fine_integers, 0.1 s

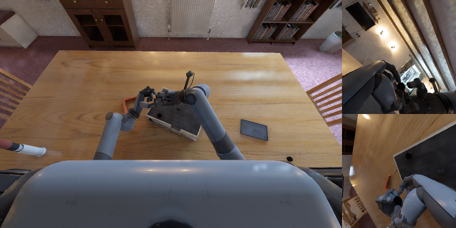R 468 72 167, 0 100 0, 34 0 -94, 18, tips 17 22 108, 26 70 109, 6 44 74, -13 41 66. L 474 73 166, 17 -98 11, -92 -20 -33, 9, tips 17 -27 107, 25 -61 109, 6 -44 71, -13 -41 63. Base. Head 0 62. Camera 114 0 649, 47 0 -88, 0 -100 0
46761,7169,16660,-15551,-2747,-2676,1784,1713,2243,10774,2607,6994,10906,560,4359,7445,-1316,4074,6625,47433,7325,16554,11047,-12975,16481,901,1697,-2712,10737,2524,-6112,10873,560,-4414,7064,-1322,-4078,6347,0,0,0,2,10858

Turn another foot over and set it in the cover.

46770,6972,16649,-15551,-2748,-2675,1806,1718,2240,10773,2629,6971,10899,560,4370,7400,-1322,4079,6549,47433,7326,16554,11047,-12975,16481,766,1709,-2751,10751,2525,-5930,10790,560,-4413,7140,-1318,-4079,6337,10,0,3,6,10858
